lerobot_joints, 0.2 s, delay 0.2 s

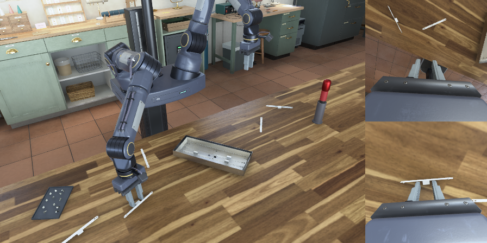R joints -3 82 -64 58 60 56 110, 608 -374 18, 9 4 -99, 39 -92 0, 31. L joints 1 4 -15 116 -22 56 15, 343 339 272, 0 0 -100, 34 -94 0, 30. Torso joints 563. Base. Camera 1277 -508 742, -76 38 -53, 48 87 -6
{"right_j1.pos": -3.2, "right_j2.pos": 81.9, "right_j3.pos": -64.2, "right_j4.pos": 58.3, "right_j5.pos": 60.4, "right_j6.pos": 56.2, "right_j7.pos": 109.5, "right_grip.pos": 28, "left_j1.pos": 1.3, "left_j2.pos": 3.6, "left_j3.pos": -15.4, "left_j4.pos": 116.5, "left_j5.pos": -22.1, "left_j6.pos": 56.0, "left_j7.pos": 15.2, "left_grip.pos": 28, "t1.pos": 562.9, "forward.pos": 0.0, "left.pos": 0.0, "turn_left.pos": 0.0}

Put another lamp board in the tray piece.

{"right_j1.pos": -3.0, "right_j2.pos": 82.3, "right_j3.pos": -64.0, "right_j4.pos": 58.0, "right_j5.pos": 60.5, "right_j6.pos": 55.8, "right_j7.pos": 109.6, "right_grip.pos": 24, "left_j1.pos": 1.3, "left_j2.pos": 3.6, "left_j3.pos": -15.4, "left_j4.pos": 116.5, "left_j5.pos": -22.1, "left_j6.pos": 56.0, "left_j7.pos": 15.2, "left_grip.pos": 28, "t1.pos": 562.9, "forward.pos": 0.0, "left.pos": 0.0, "turn_left.pos": 0.0}
